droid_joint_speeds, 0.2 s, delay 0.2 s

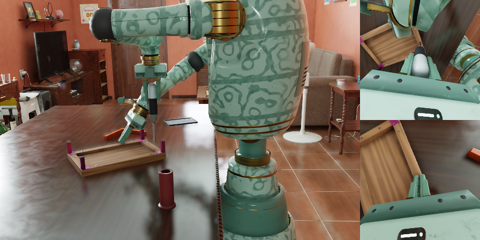R joints 62 13 -97 79 45 -50 -119, 510 39 38, 44 38 -81, 64 -77 -1, 4. L joints 95 24 -101 117 112 -94 50, 363 50 221, 1 -3 -100, -95 -30 0, 32. Torso joints 370. Base. Camera -227 1250 483, 36 -90 -26, -93 -37 -3

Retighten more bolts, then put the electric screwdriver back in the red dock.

[0.00, 0.00, 0.00, 0.00, 0.00, 0.00, 0.00, 0.94, 0.00, 0.00, 0.00, 0.00, 0.00, 0.00, 0.00, 0.79, 0.000, 0.000, 0.000, 0.00]
